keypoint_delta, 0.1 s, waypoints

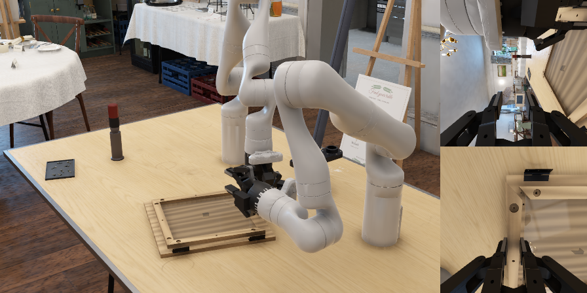R 93 751 1461, 0 100 0, -97 0 -25, 19. L 20 629 1322, -56 0 83, 0 100 0, 38. Camera 821, -1 37 93, 100 2 0

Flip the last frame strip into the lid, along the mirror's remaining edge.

R500506501483500494519500504 L500500500500500499500500500
